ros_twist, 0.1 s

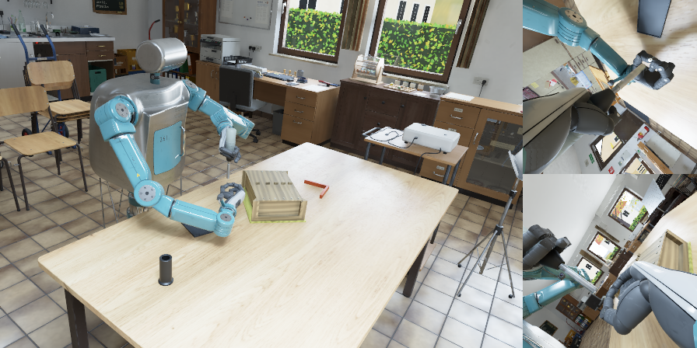R 430 -30 167, -78 60 19, 61 79 2, 0, tips 17 39 106, 19 51 108, 7 44 66. L 494 -46 303, 95 -15 -28, 23 94 26, 0, tips 35 -64 103, 20 -35 72, 5 -35 70. Base. Camera 1003 -1303 841, -30 87 -40, 93 36 10

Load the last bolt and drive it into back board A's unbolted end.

right_twist: {linear: {x: 0.000, y: 0.000, z: 0.000}, angular: {x: 0.00, y: 0.00, z: 0.00}}
right_gripper: {position: 0.000}
right_thumb: {thumb_x: 0.000, thumb_y: 0.000, thumb_z: 0.000}
right_index: {index_x: 0.000, index_y: 0.000, index_z: 0.000}
right_middle: {middle_x: 0.000, middle_y: 0.000, middle_z: 0.000}
left_twist: {linear: {x: 0.000, y: 0.000, z: 0.000}, angular: {x: 0.00, y: 0.00, z: 0.00}}
left_gripper: {position: 0.000}
left_thumb: {thumb_x: 0.000, thumb_y: 0.000, thumb_z: 0.000}
left_index: {index_x: 0.000, index_y: 0.000, index_z: 0.000}
left_middle: {middle_x: 0.000, middle_y: 0.000, middle_z: 0.000}
cmd_vel: {linear: {x: 0.000, y: 0.000}, angular: {z: 0.00}}
